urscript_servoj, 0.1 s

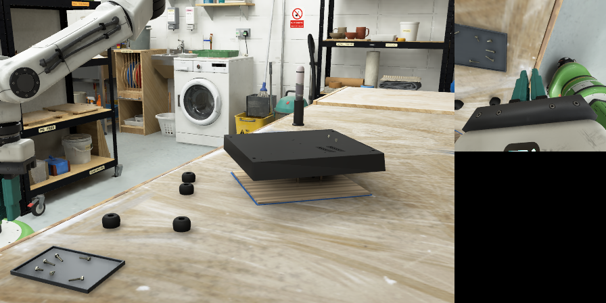R joints 1 67 116 89 -64 -65 143, 580 -330 71, 1 -3 -100, -90 -43 0, 10. Torso joints 567. Base. Camera 1252 -825 375, -44 86 -26, 89 45 0
servoj([0.0216, 1.1608, 2.0210, 1.5479, -1.1130, -1.1283, 2.5011])
rq_move(228)
set_torso([0.567])
set_base([0.000, 0.000, 0.0000])

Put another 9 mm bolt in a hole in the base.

servoj([0.0861, 1.1276, 2.0068, 1.4396, -1.1754, -1.1629, 2.5576])
set_base([0.000, 0.000, -0.0001])
